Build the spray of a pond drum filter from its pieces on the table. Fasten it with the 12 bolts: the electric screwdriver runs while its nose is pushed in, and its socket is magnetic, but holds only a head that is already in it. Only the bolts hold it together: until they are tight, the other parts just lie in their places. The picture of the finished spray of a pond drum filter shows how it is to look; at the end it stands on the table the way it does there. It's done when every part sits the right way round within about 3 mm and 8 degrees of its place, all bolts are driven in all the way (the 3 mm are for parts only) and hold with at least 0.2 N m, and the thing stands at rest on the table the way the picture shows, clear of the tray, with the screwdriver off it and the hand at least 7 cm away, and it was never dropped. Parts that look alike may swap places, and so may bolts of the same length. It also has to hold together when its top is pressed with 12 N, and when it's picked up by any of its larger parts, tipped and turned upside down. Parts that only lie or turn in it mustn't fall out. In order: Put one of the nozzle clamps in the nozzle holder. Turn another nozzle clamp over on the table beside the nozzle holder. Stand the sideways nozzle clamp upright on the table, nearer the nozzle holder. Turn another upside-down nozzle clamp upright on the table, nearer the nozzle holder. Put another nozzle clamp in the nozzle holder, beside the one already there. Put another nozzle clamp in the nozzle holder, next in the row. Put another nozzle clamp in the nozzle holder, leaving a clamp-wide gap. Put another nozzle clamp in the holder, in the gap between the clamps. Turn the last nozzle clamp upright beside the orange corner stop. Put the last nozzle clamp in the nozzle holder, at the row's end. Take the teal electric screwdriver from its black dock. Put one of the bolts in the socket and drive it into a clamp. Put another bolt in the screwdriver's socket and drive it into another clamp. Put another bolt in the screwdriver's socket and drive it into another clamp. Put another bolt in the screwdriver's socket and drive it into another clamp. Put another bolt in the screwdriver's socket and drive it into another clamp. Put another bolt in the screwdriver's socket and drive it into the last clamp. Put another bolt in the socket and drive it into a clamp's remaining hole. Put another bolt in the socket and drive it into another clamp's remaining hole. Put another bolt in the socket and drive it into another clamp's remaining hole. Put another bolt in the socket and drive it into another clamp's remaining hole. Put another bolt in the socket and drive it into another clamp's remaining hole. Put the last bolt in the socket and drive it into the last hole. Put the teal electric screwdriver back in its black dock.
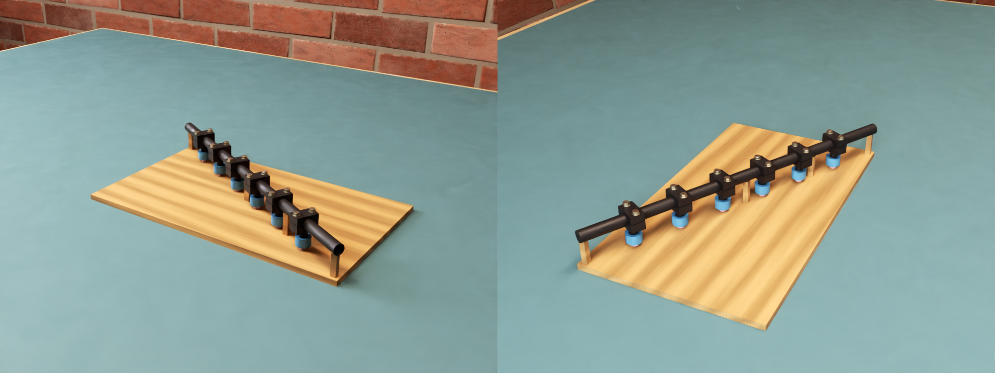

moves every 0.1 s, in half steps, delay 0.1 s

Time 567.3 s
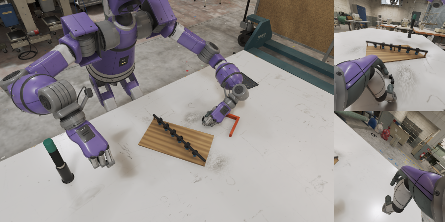C544 R454639349500600500574500432021t517522606i517571608m507544574r490541566e380616406 L549705453442578523539501592019t517477606i517430607m506456574r490459567e558652527

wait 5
Lr500501500
hold
hold
Lr500500499
hold
hold
L501500502
L501496502
L502486499499500498500
L503476497498500492500
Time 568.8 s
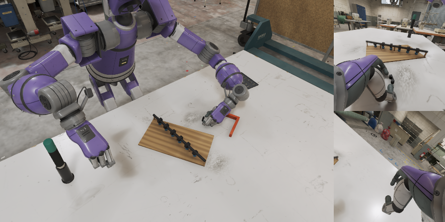C544 R455639349500600500574500432021t517522606i517571608m507544574r490541566e380616406 L549705454442578524539501592019t517477606i517430607m506456574r490460566e558652527

L508470493495500485500
L514470491490500476500
L517472488487498471500
L519476488486498469500e515474527
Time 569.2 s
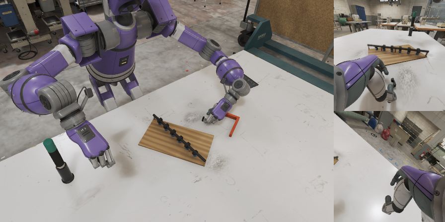C544 R455639349500600500574500432021t517522606i517571608m507544574r490541566e380616406 L551699452451585521539500592019t517477606i517430607m506456574r490460566e560649531

L519478486488500466500
L519480488487500464500
L519480488486500467500
L519482488486500467500
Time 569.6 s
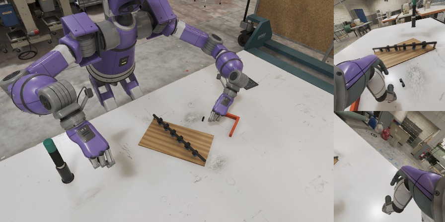C544 R455639349500600500574500432021t517522606i517571608m507544574r490541566e380617406 L556695449473596512538500592019t517477606i517430607m506456574r490460566e562644535

L519480486485498465500
L519480488487498464500
L516482491488500466500
L512486492487500464500
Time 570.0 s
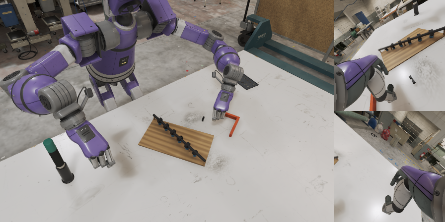C544 R455639349500600500574500432021t517522606i517571608m507544574r490541566e380617406 L561691446498600501537500593019t517477606i517430607m506456574r490460566e563641539

L501494498485500465500
L491502505485500465500
L483508512488500466500
L477512513488500466500
